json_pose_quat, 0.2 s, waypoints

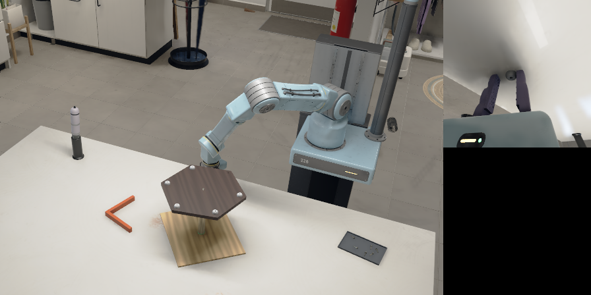R 348 -375 14, 0 0 -100, 94 -34 0, 31. Base. Camera 1855 178 1266, -79 -27 -56, -36 93 6
{"arm": {"position": [0.348, -0.375, 0.014], "rotation": [0.000, 0.819, 0.574, 0.002], "gripper": 0.031}, "base": [0.000, 0.000, 0.000]}

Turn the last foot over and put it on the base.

{"arm": {"position": [0.348, -0.376, 0.013], "rotation": [0.001, 0.819, 0.574, 0.001], "gripper": 0.029}}
